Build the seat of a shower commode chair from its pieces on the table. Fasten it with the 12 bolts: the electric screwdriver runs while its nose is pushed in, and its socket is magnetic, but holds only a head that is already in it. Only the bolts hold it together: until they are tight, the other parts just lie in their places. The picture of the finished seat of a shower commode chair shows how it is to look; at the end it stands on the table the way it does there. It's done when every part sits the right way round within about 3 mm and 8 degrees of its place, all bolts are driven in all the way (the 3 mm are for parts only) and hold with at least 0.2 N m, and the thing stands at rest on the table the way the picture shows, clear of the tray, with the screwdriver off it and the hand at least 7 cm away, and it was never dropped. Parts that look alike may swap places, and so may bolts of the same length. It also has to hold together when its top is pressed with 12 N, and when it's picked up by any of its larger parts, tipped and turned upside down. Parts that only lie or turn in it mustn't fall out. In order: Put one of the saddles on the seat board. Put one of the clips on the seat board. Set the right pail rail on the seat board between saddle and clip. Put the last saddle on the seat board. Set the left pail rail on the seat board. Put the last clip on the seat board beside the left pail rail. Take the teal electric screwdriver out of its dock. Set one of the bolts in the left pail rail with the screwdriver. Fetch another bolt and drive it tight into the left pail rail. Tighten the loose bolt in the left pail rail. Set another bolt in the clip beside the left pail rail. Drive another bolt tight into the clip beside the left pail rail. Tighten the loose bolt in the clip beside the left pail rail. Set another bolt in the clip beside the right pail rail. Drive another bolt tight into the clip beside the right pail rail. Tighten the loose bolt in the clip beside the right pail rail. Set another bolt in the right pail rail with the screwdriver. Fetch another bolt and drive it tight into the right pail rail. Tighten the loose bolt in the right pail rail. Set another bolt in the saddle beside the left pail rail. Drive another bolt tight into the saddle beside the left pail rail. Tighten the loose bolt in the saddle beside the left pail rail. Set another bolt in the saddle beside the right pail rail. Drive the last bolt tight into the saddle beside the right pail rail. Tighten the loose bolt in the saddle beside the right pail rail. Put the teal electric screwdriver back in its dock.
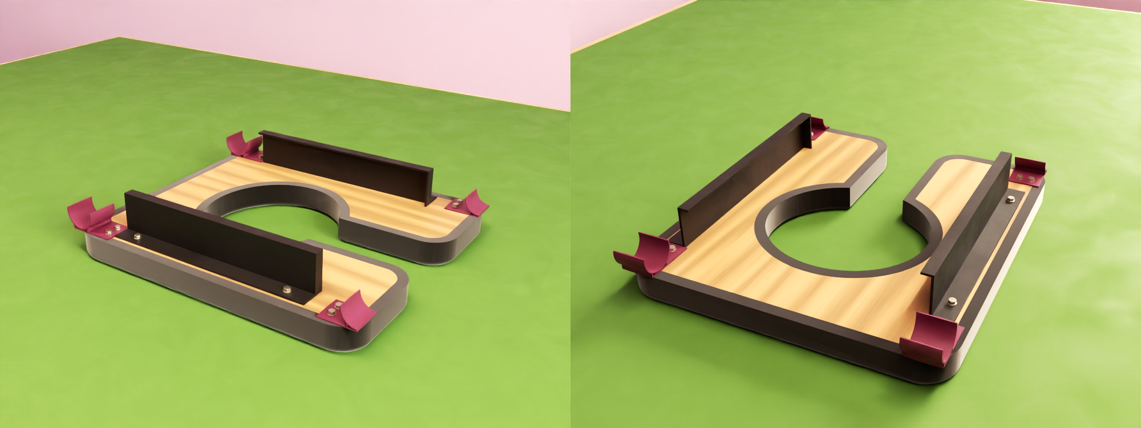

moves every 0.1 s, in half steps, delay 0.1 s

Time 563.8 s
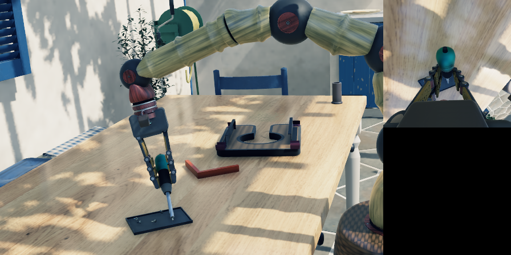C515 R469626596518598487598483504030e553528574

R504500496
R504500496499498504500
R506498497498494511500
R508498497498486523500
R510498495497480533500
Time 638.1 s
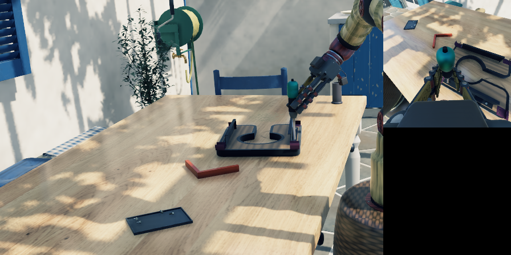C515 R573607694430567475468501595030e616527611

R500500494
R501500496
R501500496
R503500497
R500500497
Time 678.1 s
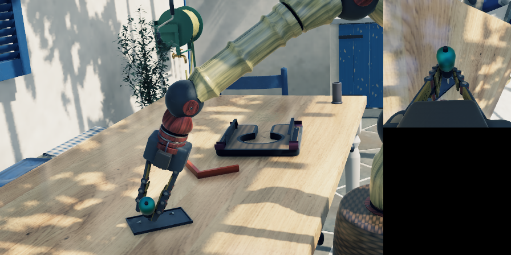C515 R463625548460590516412457522030e584515551

R502496507
R502496510
R502494510
R502496507
R504496504
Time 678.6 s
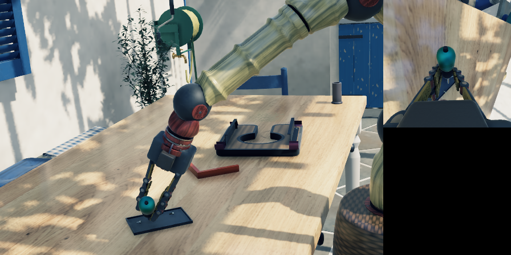C515 R463626550458589517414455524030e585516552

R504498504
R503498506501498499500
R500498506501492487500
R500496506502482474500
R500496506503476467500
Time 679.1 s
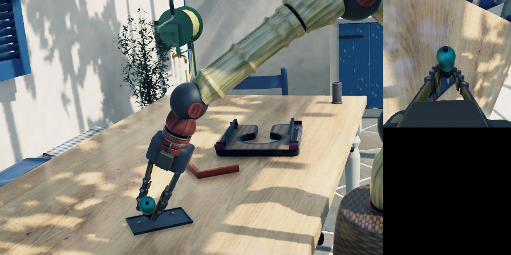C515 R463626551463591516410460520030e583515552

R502496507502474466500e439506501
R503496508502474466500
R503496508502472466500
R503498506502474469500
R503498506501478476500
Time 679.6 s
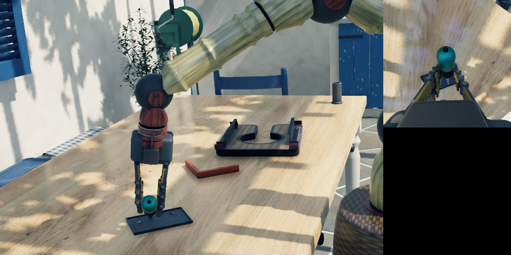C515 R463626553489599513401490495030e568516552

R506498505499492499500
R509498508494508521500
R513498509491518533500
R512498508490522537500
R506498508493522534500
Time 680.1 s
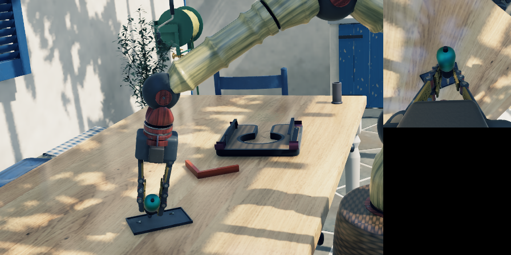C515 R464626555476596512403476500030e575514553

R504498507493520529500
R502496507494512519500
R502496507
R500494506
R500492506
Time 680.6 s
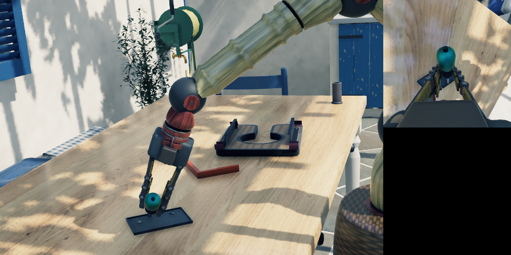C515 R464626556464592512408463509030e583514554

R502492507
R503490506
hold
R502490504
hold
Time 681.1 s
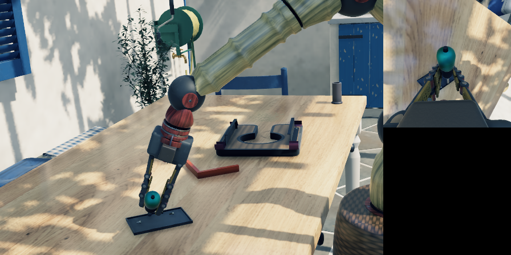C515 R464625556464593511408463510030e583513554

R504490498
R508484494
R511478491
R520480494
R525484499
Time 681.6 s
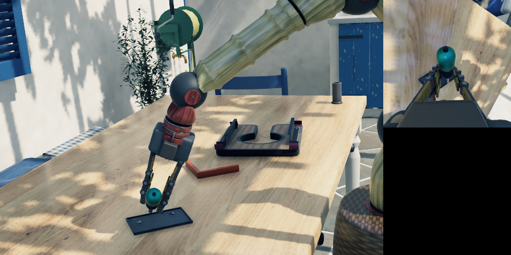C515 R466623555464592512408463509030e585513554

R521488501
hold
hold
hold
hold
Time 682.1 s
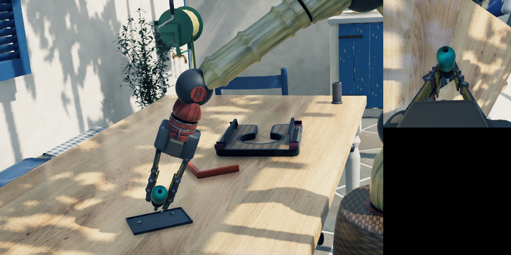C515 R468622555464593512408463509030e588511554

hold
hold
hold
hold
hold
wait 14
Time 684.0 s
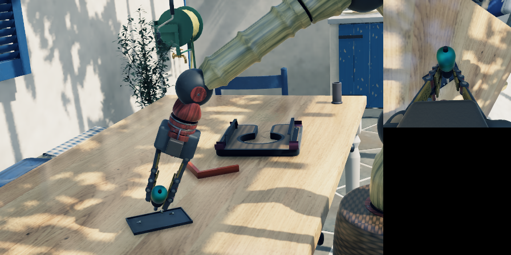C515 R468622555464593512408463509030e588511554

hold
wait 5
R500490503499504501500
R497484509499510501500
R492474520497522503500e494506500
R490464537496534504500
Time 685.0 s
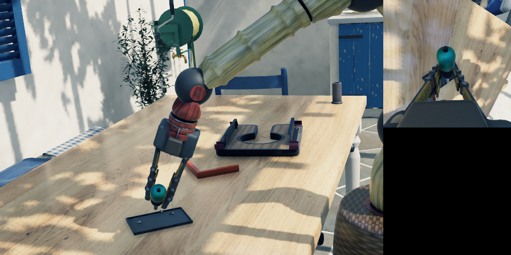C515 R468621556464592512408462512030e588511554

R489458558495544506500
R490454578495550509500
R496460592496552507500
R501464599497552509500
R505468600497548509500
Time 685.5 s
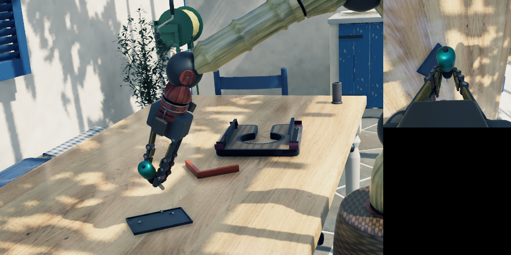C515 R465612572466592522422460548030e587511556

R508470603499546510500e493508516
R511468606499544510500
R515472604499542510500
R513472603499542510500
R515476604499542510500
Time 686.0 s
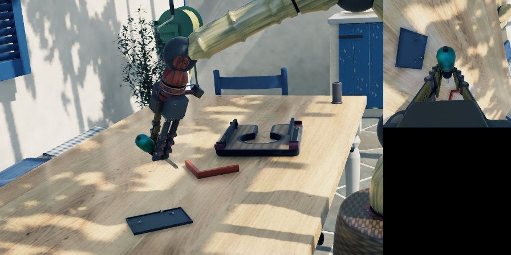C515 R467604602471590534456456578030e586511561

R516478606500540511500
R518480604500538511500
R518480601502536510500
R518478601502536510500e480514525
R521478601503538511500
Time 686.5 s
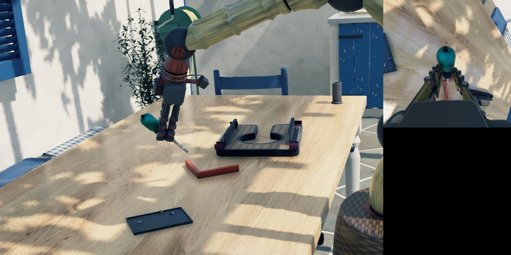C515 R470599629477588542490455589030e582512567

R526480604503538511500
R529478607502536513500
R533480605502536513500
R533480602505538513500
R533478599505538513500
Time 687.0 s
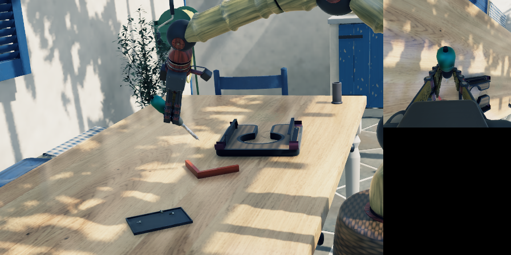C515 R476596654483586549521455587030e580514573

R533480599505536513500
R536484599505536513500e480522539
R536486599505536513500
R539488599506536514500
R539482599508536515500
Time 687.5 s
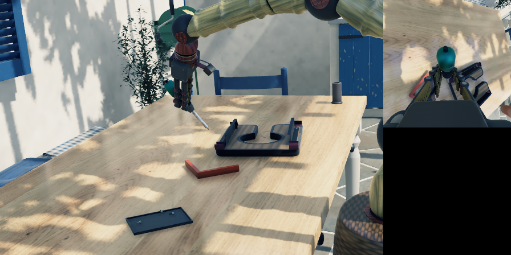C515 R485593681491583555554457573030e576518582

R542486596506536514500
R543486595508538512500
R546486595509538514500
R547486593510538515500
R550486593510538515500
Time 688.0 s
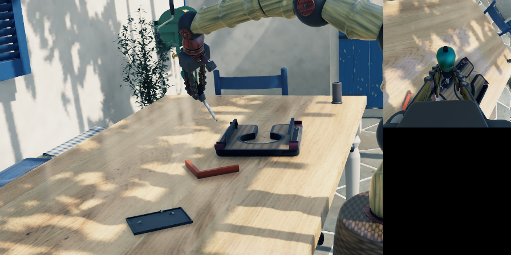C515 R497590710502579561582464544030e571523596

R551490592512540517500
R550494590513542518500e481546556
R550498587513544518500
R551500586515544519500
R552500584518548519500
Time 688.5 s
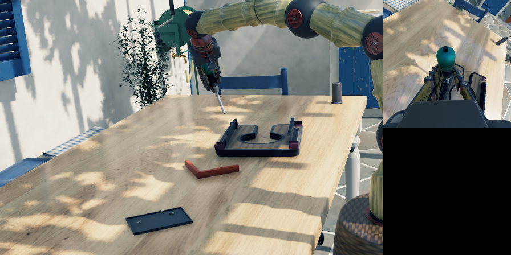C515 R509589732513575564596474510030e568531608

R552508576519550521500
R550520563520548519500
R541530547520544519500e482540543
R531536529516536515500
R516538512513524509500
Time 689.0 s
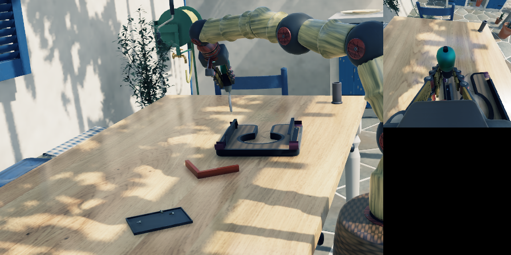C515 R523595753530568566592496462030e564543622

R508544500507512504500
R503534497
R501518496
R501512496
R500504497
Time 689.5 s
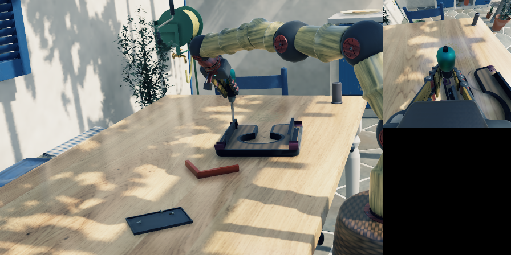C515 R525604754534567567589500455030e563547623

hold
hold
hold
hold
hold
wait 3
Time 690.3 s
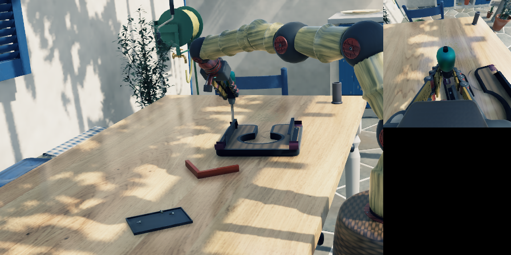C515 R525605754534567566589500455030e563547623

hold
R503494497
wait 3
R504494498
R507494498
R510494498
R507496498
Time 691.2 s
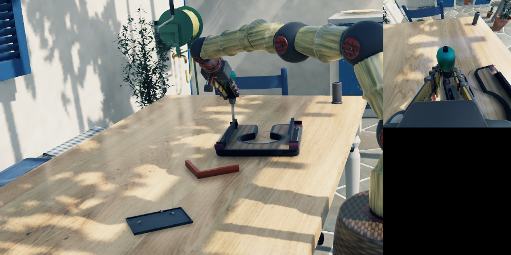C515 R526605754534567566589500455030e564547623

hold
R503498497
R503498497
hold
R500498497
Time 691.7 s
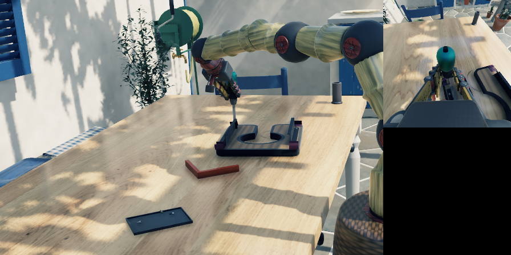C515 R526606754534567566589500455030e564547623

hold
R500498497
R500498497
R501498496
hold
